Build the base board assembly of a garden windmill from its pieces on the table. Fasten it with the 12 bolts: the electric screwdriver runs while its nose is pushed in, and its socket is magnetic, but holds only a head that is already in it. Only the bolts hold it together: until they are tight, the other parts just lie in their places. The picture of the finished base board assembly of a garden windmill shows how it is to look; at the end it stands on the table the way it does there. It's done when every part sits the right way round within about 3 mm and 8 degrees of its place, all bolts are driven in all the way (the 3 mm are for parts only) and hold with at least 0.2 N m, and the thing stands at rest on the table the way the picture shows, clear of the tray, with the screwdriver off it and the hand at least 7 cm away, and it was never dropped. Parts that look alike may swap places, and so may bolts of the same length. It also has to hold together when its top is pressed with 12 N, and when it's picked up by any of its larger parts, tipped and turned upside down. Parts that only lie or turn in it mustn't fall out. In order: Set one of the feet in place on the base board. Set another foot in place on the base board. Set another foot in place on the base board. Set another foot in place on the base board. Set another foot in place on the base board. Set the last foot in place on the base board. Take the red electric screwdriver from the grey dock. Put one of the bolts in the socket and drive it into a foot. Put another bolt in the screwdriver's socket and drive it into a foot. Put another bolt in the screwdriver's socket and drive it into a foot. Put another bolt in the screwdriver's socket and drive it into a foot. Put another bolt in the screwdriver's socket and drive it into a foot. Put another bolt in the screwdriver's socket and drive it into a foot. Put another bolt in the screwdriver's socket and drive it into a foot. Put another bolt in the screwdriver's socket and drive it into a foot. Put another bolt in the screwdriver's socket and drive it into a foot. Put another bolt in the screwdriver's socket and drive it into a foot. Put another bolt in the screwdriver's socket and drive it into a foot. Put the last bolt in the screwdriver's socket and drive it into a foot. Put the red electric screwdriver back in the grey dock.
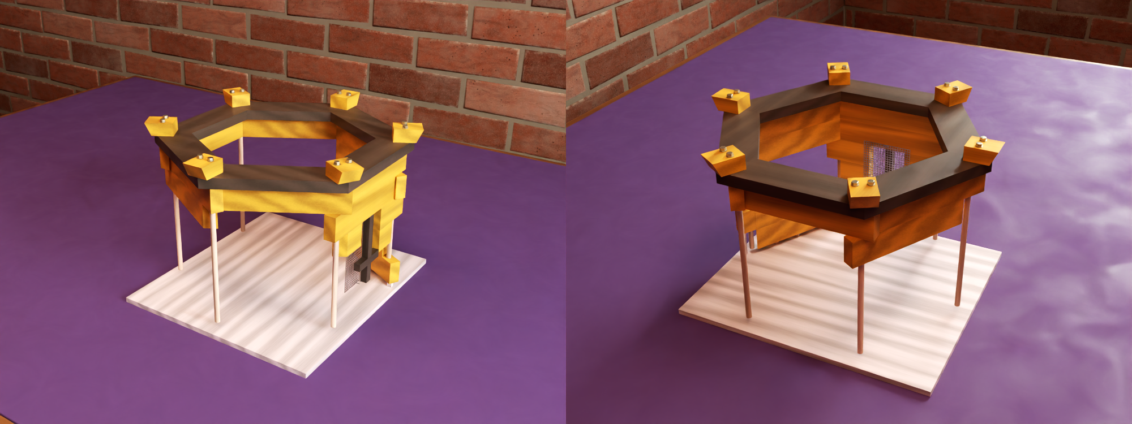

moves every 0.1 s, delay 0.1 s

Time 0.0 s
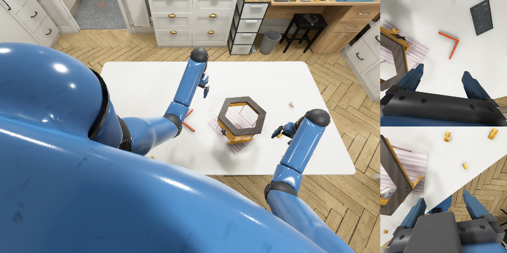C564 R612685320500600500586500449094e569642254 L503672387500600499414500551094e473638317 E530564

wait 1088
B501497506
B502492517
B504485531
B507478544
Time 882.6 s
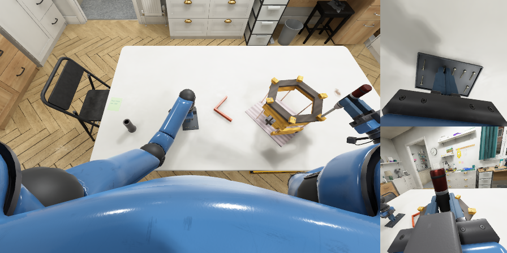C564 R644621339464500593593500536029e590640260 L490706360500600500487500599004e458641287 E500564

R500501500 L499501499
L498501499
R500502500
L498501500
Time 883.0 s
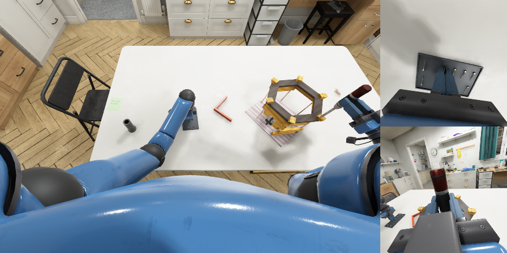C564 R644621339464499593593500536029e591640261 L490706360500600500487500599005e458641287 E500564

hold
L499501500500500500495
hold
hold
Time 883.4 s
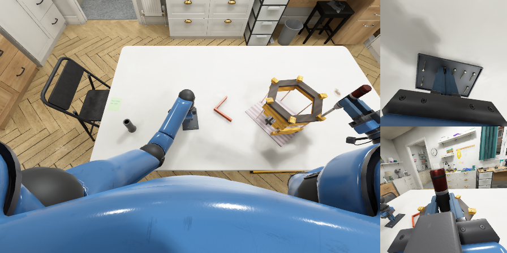C564 R644621339464499593593500536029e591640261 L490706360500600500487500599005e457641287 E500564

hold
hold
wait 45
L499500500
R501503500 L499497500
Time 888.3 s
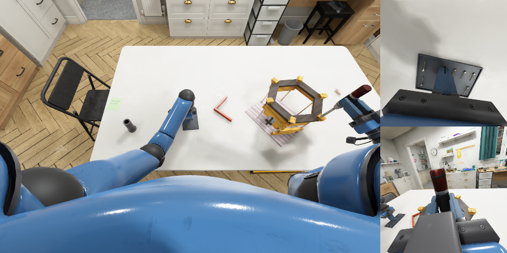C564 R644621339464499593593500536029e591640261 L490706360500600500487500599002e457641287 E500564

R501504500 L501492500
R501505500 L505486501499498498500
R501506500 L510482501499494496500
L517480501498488491500
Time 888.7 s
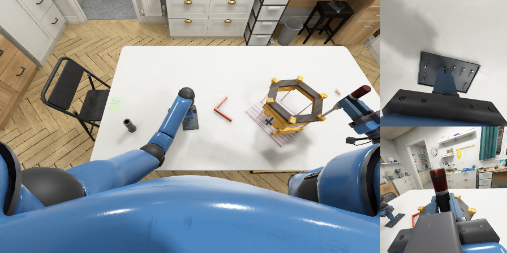C564 R644622339464499593593500536029e591640261 L491702360502600499485501599002e458641287 E500564

R501505501499501500500 L524480501497482487500
L530481502496477484500
L535484502494474482500
L536485503491474481500
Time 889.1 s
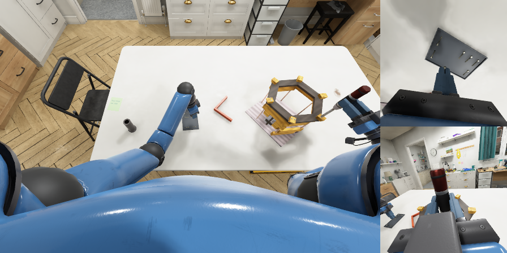C564 R644622339465499594594500535029e591640261 L502693360523597498458511590002e457641288 E500564

L536485502489474481500
L535486502487474482500
L534486501485474483500
L532485501484475483500
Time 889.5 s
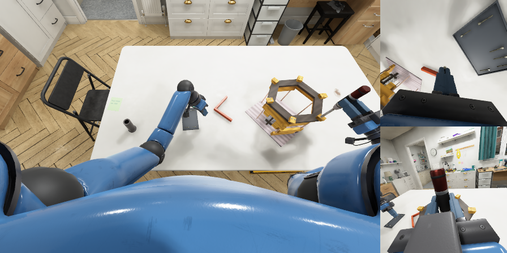C564 R644622339465499594594500535029e591640261 L517687361549587497433540563002e458640289 E500564

L531485502483476483500
L530485502481477484500
L530485502479478484500
R501505500 L529485502478478485500
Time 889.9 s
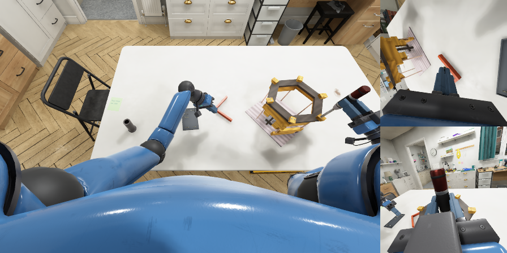C564 R644622339465499594594500535029e591640261 L531680362570571496431569522002e458639290 E500564

L528485502477479486500
L528485502476480486500
L528485502475481486500
L528485501475482486500
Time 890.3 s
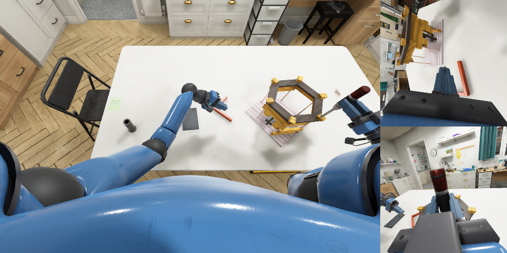C564 R644623339465499594594500535029e591640261 L542674362583556498445581480002e460638291 E500564

L526485501474483486500
L525486502473484487500
R500505501 L525487502473485487500
L525487502472486487500
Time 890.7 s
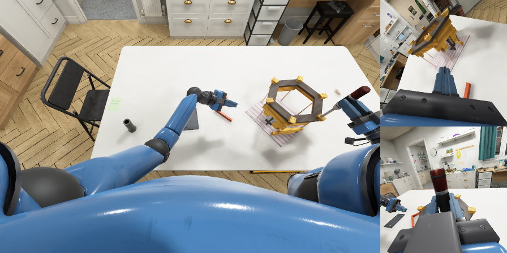C564 R644623339465499594594500535029e591640261 L555667363593536503476570433002e462638291 E500564

L524487502471486487500
R501504500 L524487503471487487500
L524487504472488487500
R501505500 L522487504474489488500
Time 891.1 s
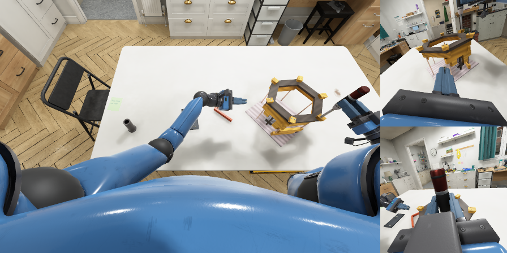C564 R644623339465499594594500535029e590640261 L565661364598519510503535407002e466637291 E500564

L519487503476491490500
L514487502482494493500
L509488501489496495500
R501505501 L504491501495498497500
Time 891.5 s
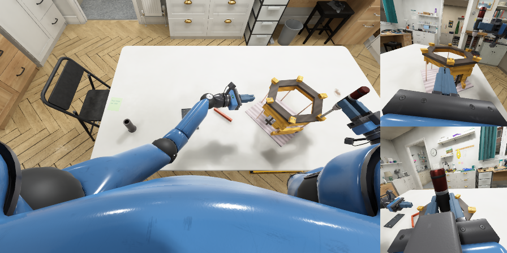C564 R644623339465498594594500535029e590640261 L572655365598511517517503402002e470636290 E500564

L502495501
L501498501
R501505501
hold
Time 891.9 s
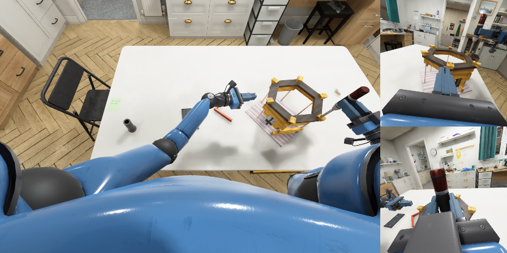C564 R644623339465499594594500535029e591640261 L573653365598509518518500402002e470636290 E500564

hold
R501505500
hold
R501505501 L501500500
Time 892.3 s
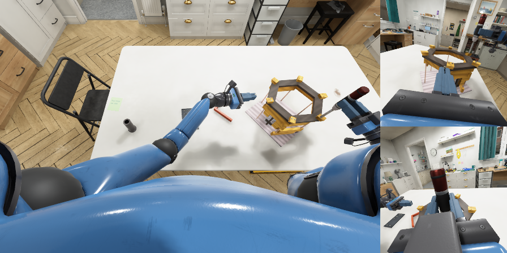C564 R644623339465498594594500535029e591640261 L573653365598509518518500402002e470636290 E500564

R501505501
R501505501
hold
R500506501
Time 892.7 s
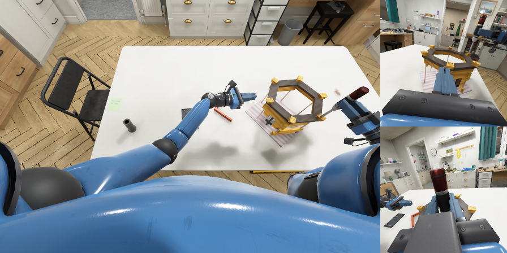C564 R644624339465499594594501535029e591640261 L573653365598509518518500402002e470636290 E500564

hold
hold
hold
hold
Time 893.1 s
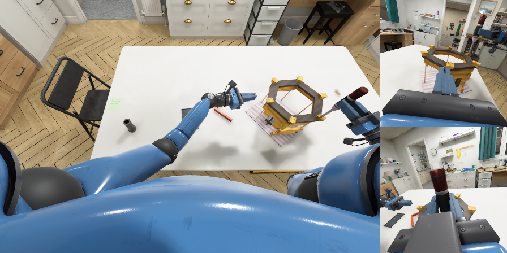C564 R644624339465499594594500535029e590640261 L573653365598509518518500402002e470636290 E500564

hold
hold
hold
hold
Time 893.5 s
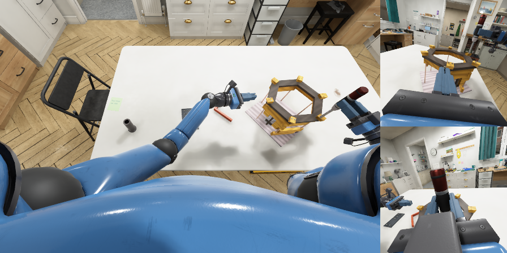C564 R644624339465499594594500535029e590640261 L573653365598509518518500402002e470636290 E500564

hold
hold
hold
hold
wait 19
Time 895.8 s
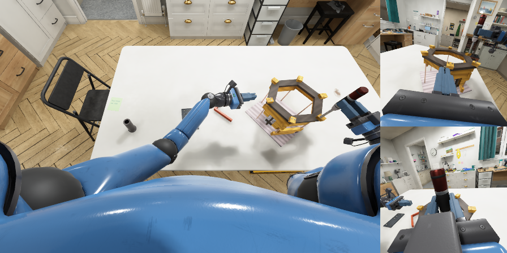C564 R644624339465499594594500535029e590640261 L573653365598509518518500402002e470636290 E500564

hold
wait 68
R500504500499498500500
R500502500499497500500
R500501501499496500500
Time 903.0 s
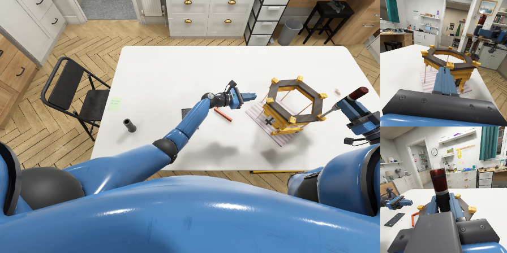C564 R644624339464499593593500536029e591640261 L573653365598509518518500402002e470636290 E500564

R500501501499497500500
R500498500499498500500
R500495500
R500491500
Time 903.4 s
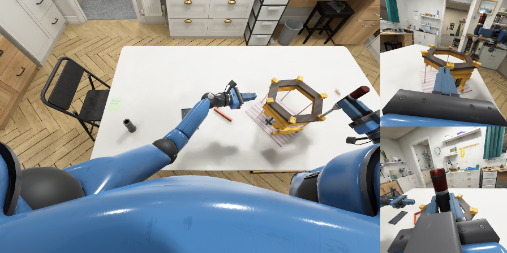C564 R644623339460499592592500540029e593639261 L573653365598509518518500402002e470636290 E500564

R499486500
R498487499
R498491500
R493493502501499500500
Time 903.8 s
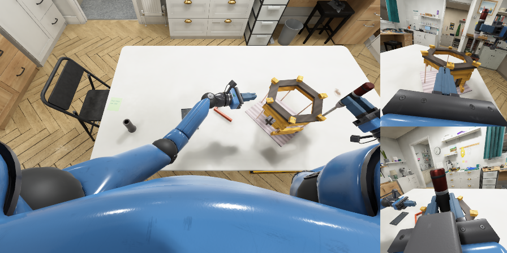C564 R643618339460500592592501540029e593638262 L573653365598509518518500402002e470636290 E500564

R486493506501497500500
R474493510500495500500
R463494514500493500500
R455495516501492500500
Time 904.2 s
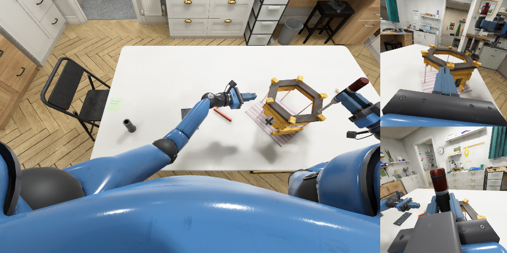C564 R637616341456500590590500544029e591639263 L573653365598510518518500402002e469636290 E500564

R451495517501491500500
R449495518500491500500
R450495518500490500500
R450496519501490500500
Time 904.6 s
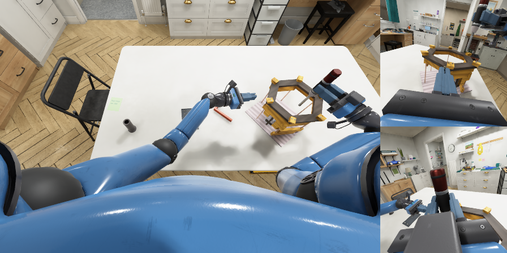C564 R616614349445500583583500555029e583643265 L573653365598509518518500402002e470636290 E500564

R449497519501490500500
R449497518500491500500
R450496518500491500500
R452496517500491500500
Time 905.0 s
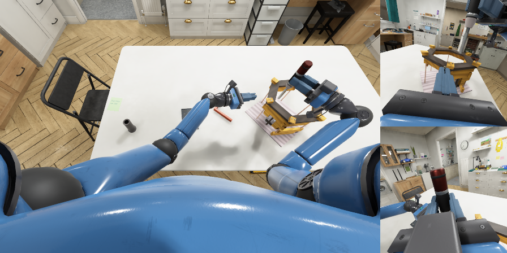C564 R591613359432500574574500568029e575645269 L573653365598509518518500402002e470636289 E500564

R455497515500491500500
R464499512500493500500
R474501509500495500500
R486503504
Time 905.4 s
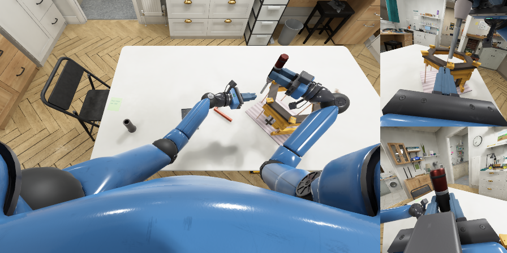C564 R574612365424500565565500576029e570645272 L573653365598509518518500402002e470636289 E500564

R495503501501499500500
hold
hold
hold
hold
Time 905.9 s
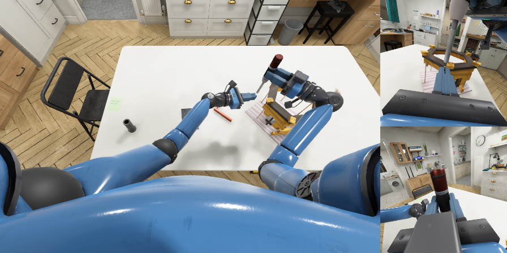C564 R571613366423499564564499577029e569646273 L573653365598509518518500402002e470636289 E500564

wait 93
L500497500
L501494500
L501494500
L500495499
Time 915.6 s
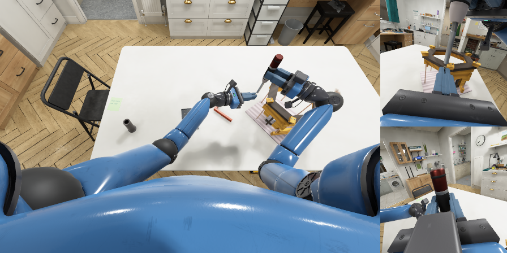C564 R571613366423499564564499577029e569646273 L573652365598510518518500402002e470636290 E500564

L500496499
L500497500
L500497500
L500496499
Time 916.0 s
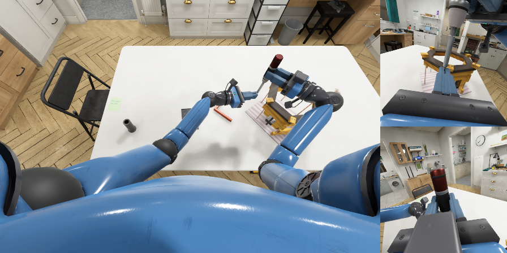C564 R571613366423499564564499577029e569646273 L573651365598510518518500402002e470636289 E500564

L500496499
L500495499
L500495500
R499501500500500500500 L500495500
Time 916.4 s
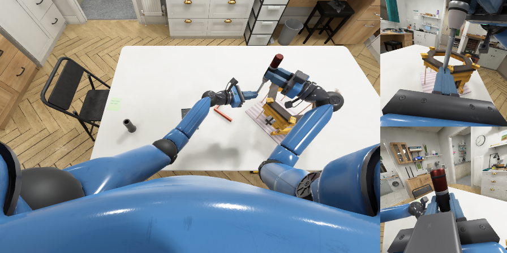C564 R571613366423499564564499577029e569645273 L573650365598510518518500402002e470636289 E500564

L500495500
L500495500
hold
hold
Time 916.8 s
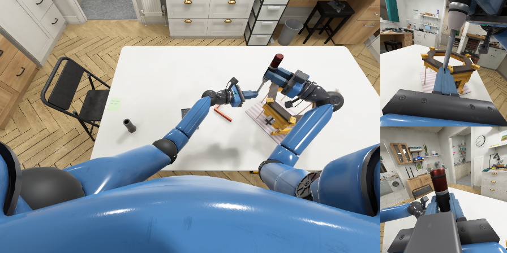C564 R571613366423499563563499577029e569645273 L573649365598510518518500402002e470636289 E500564

L500496499
hold
L500498499
L500500500
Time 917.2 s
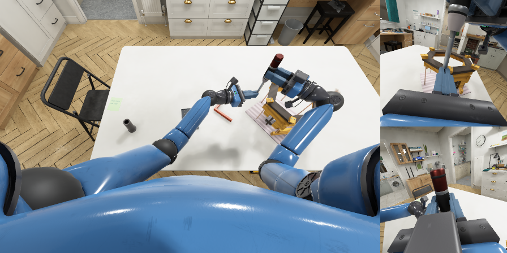C564 R571613366423499563563500577029e569645273 L573649365598510518518500402002e470636289 E500564

L500501499
L500501499
hold
hold
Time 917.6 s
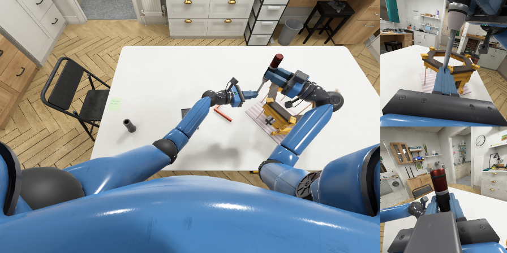C564 R571613366423499563563500577029e569645273 L573649365598510518518500402002e470636289 E500564

hold
hold
L500499500
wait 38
L500499499500500500514
L500499499500500500508
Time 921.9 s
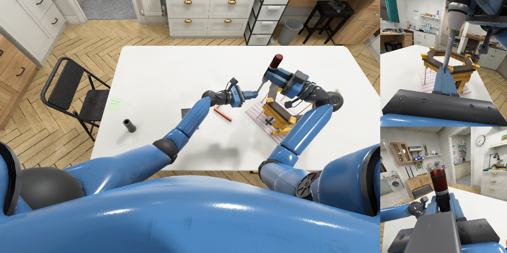C564 R571613366423499564564499577029e569645273 L573650365598510518518500402002e470636289 E500564

hold
hold
hold
hold
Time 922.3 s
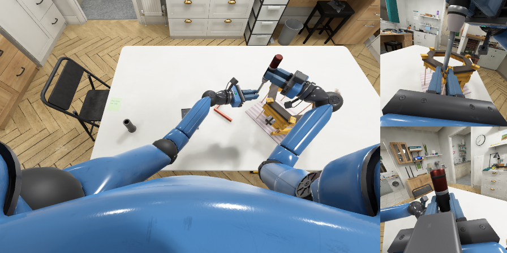C564 R571614366423500563564500577029e569646273 L573649365598510518518500402016e470636289 E500564

L499500500500500500497
hold
hold
L497500499
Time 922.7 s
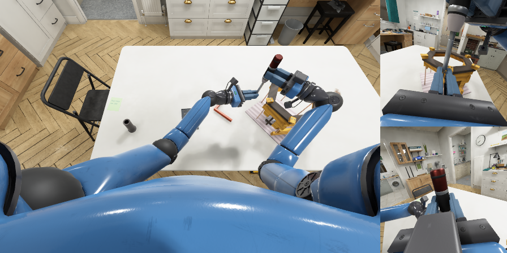C564 R571614366423499563563500577029e569646273 L573649365598510518518500402010e470636289 E500564

R502499499 L494500498
R507499497500502500500 L490499498
R515499494500504499500 L486499498502500501500
R524499491500505499500 L483500498506501502504
